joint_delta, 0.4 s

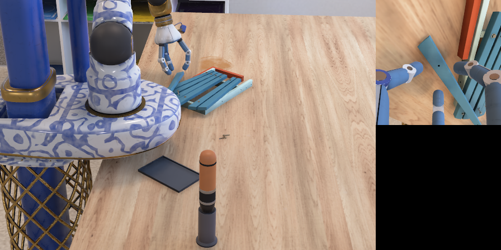R joints -95 54 -17 83 -2 55 147, 174 485 48, 23 -21 -95, 44 -85 30, 51, tips 0 -34 146, 29 17 147, -29 16 147. Torso joints 522. Base. Camera 354 -1466 903, -6 87 -48, 100 7 0

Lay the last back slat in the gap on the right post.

R499501499511499496500466t500510498i488493496m511493496 B500500500
